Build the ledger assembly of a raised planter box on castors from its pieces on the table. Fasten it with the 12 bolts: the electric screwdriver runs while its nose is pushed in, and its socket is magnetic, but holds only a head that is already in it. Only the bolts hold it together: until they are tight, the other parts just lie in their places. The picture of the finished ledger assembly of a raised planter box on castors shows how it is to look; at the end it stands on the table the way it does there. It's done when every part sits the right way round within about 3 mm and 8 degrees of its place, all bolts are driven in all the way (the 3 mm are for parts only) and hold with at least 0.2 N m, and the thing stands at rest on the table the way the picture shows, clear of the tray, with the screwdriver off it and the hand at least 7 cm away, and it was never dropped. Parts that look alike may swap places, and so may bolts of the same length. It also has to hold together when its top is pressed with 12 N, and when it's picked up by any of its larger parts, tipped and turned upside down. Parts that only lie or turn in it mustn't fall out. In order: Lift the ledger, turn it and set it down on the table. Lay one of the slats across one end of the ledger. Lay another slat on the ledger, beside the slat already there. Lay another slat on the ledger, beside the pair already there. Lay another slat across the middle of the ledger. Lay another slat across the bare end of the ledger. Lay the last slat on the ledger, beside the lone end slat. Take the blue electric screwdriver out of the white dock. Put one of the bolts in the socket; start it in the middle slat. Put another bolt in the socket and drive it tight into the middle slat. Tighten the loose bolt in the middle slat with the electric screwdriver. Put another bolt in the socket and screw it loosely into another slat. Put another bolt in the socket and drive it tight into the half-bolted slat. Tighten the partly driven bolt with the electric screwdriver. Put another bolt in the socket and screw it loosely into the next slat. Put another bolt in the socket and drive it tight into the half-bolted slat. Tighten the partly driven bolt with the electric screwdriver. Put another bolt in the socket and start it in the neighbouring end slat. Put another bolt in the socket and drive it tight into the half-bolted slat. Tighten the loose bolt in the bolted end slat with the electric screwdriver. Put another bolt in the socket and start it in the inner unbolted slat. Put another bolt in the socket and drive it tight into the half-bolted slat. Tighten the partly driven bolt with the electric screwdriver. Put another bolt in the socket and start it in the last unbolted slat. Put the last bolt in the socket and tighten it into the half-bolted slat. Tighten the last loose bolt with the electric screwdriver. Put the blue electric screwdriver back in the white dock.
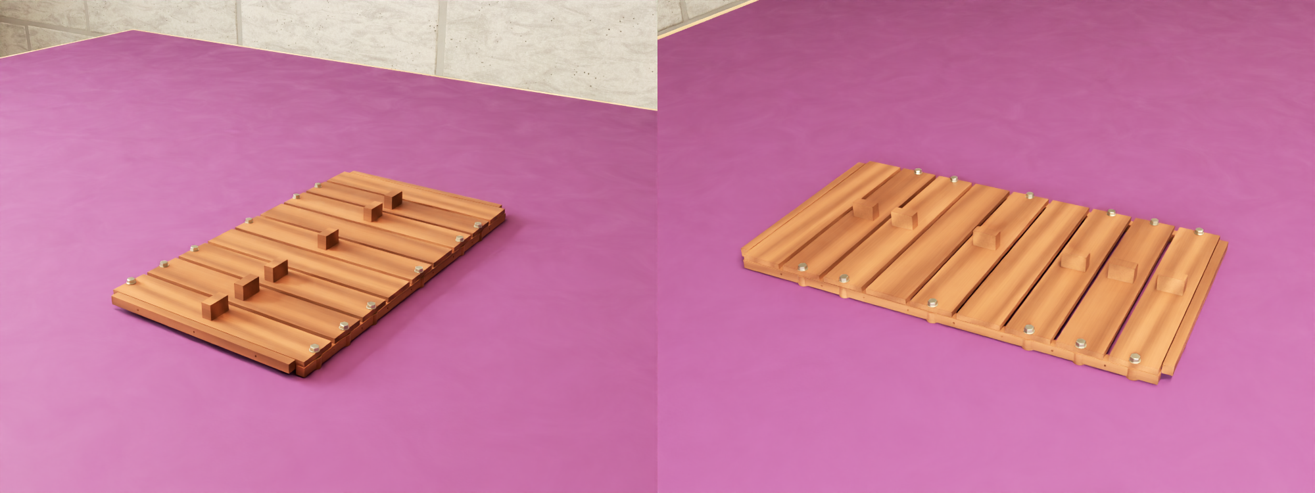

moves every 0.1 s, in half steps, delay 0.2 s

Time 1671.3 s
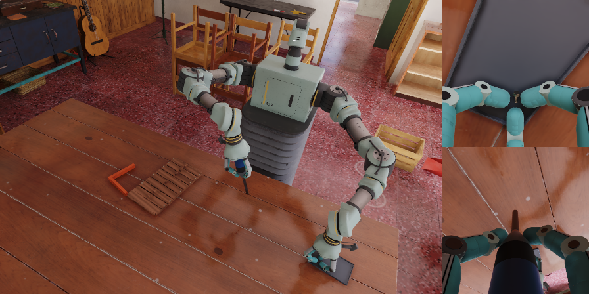C540 R537695447530595492595471515021t500482646i517509646m483508646e484637513 L611750391500600500542500409014t500515632i513492632m487492632e656667441

Rt498519490 Lt500496498i493504496m506504496
Rt498519490 Lt500497499
Rt498519490 Lt500498500i497502499m503502499
Rt498519490
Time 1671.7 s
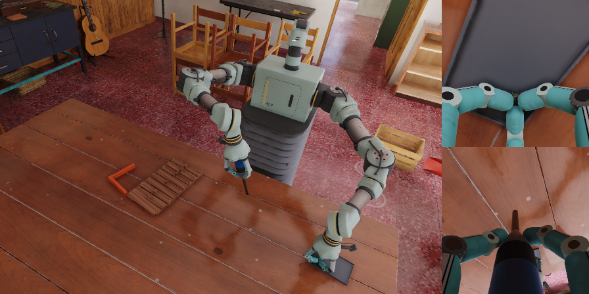C540 R537695447530595493595471515021t500482646i517509646m483508646e484638513 L611751390499600500542500409004t500511630i509495629m492495629e655667441

Rt498519490 Lt500501502i500499501m500500501
Rt498519490 L501502506t500500502m501500501
Rt498519490 Li499500501
Rt498519490
